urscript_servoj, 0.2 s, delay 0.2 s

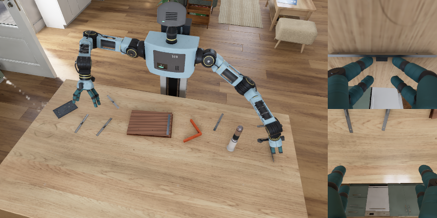R joints -4 98 18 115 90 -74 -62, 484 -393 286, 47 0 -88, 0 100 0, 112, tips 19 -66 131, 19 66 131, -19 66 131, -19 -66 131. L joints 18 62 -7 56 38 -78 -16, 386 723 27, -5 41 -91, -99 -12 0, 29, tips 19 23 131, 19 -23 131, -19 -23 131, -19 23 131. Torso joints 656. Base. Camera 1146 208 1166, -62 -15 -77, -22 97 -1
servoj([-0.0746, 1.7092, 0.3088, 1.9992, 1.5762, -1.2842, -1.0842]) # right
rq_move(0) # right
set_thumb([0.019, -0.066, 0.131]) # right
set_index([0.019, 0.066, 0.131]) # right
set_middle([-0.019, 0.066, 0.131]) # right
set_ring([-0.019, -0.066, 0.131]) # right
servoj([0.3059, 1.0809, -0.1143, 0.9808, 0.6547, -1.3571, -0.2865]) # left
rq_move(188) # left
set_thumb([0.019, 0.023, 0.131]) # left
set_index([0.019, -0.023, 0.131]) # left
set_middle([-0.019, -0.023, 0.131]) # left
set_ring([-0.019, 0.023, 0.131]) # left
set_torso([0.656])
set_base([0.000, 0.000, 0.0000])

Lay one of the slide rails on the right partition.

servoj([0.2606, 1.0875, -0.0973, 1.0437, 0.6651, -1.3793, -0.2466]) # left
rq_move(187) # left
